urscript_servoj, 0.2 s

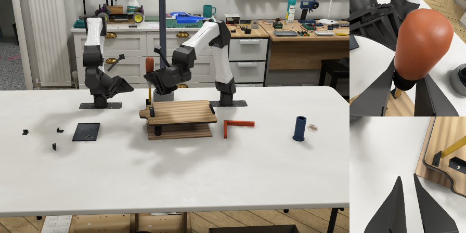R joints 2 -21 137 68 43 50, 189 -148 138, -6 73 -68, 78 46 43, 17. L joints 40 19 90 66 27 94, 233 -68 218, -55 -71 -45, -79 61 -1, 29. Camera 1876 -40 835, -90 5 -44, 5 100 0
servoj([0.0321, -0.3728, 2.3844, 1.1858, 0.7439, 0.8723]) # right
rq_move(198) # right
servoj([0.6952, 0.3349, 1.5761, 1.1574, 0.4662, 1.6469]) # left
rq_move(155) # left

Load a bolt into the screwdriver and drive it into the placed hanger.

servoj([0.6952, 0.3421, 1.5761, 1.1574, 0.4644, 1.6469]) # left
rq_move(189) # left
